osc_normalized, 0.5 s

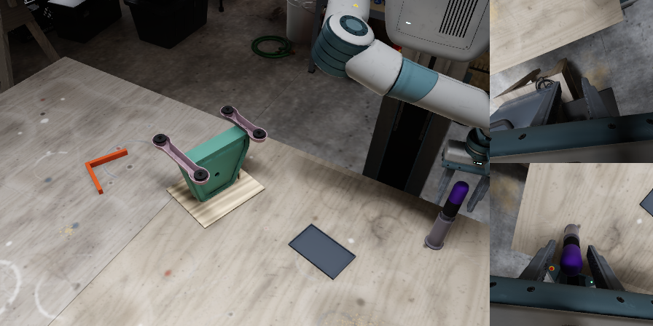R 405 203 164, 0 0 -100, 23 -97 0, 62. L 526 454 308, 0 0 -100, -98 22 0, 40. Base. Camera 1265 143 976, -61 -37 -70, -53 85 0

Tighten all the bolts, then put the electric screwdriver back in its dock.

[0.000, 0.004, 0.232, 0.000, 0.000, 0.000, 0.03, 0.000, 0.000, 0.000, 0.000, 0.000, 0.000, 0.37, 0.000, 0.000, 0.000]
